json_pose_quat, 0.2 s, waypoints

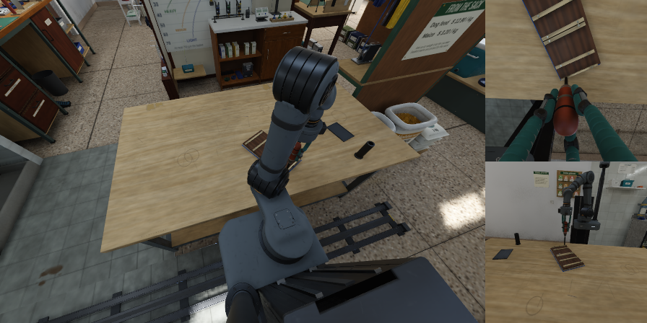R 357 -195 183, 1 0 -100, 71 -70 0, 33. Base. Camera 8 149 768, 54 -16 -83, -29 -96 0
{"arm": {"position": [0.357, -0.195, 0.183], "rotation": [0.000, 0.923, 0.385, 0.004], "gripper": 0.033}, "base": [0.000, 0.000, 0.000]}

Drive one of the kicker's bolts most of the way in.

{"arm": {"position": [0.357, -0.195, 0.180], "rotation": [0.001, 0.923, 0.385, 0.003], "gripper": 0.000}}
